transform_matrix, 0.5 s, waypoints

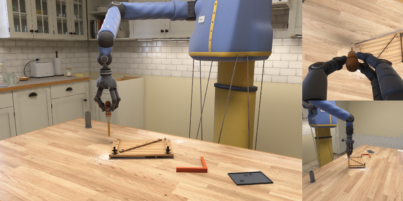R 843 -19 207, -4 -1 -100, -61 79 2, 18, tips 0 -25 175, 15 18 177, -15 13 176. Base. Camera 1419 1311 523, -53 -83 -19, -84 54 0
matrix: -0.791 -0.610 -0.036 0.843 -0.611 0.792 -0.005 -0.019 0.031 0.018 -0.999 0.207; gripper: 0.018; thumb: 0.000 -0.025 0.175; index: 0.015 0.018 0.177; middle: -0.015 0.013 0.176
base: 0.000 0.000 0.000

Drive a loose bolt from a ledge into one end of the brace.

matrix: -0.793 -0.609 -0.037 0.842 -0.609 0.793 -0.007 -0.021 0.033 0.017 -0.999 0.202; gripper: 0.004; thumb: 0.000 -0.005 0.167; index: 0.015 -0.004 0.167; middle: -0.015 0.005 0.173
base: 0.000 0.000 0.001
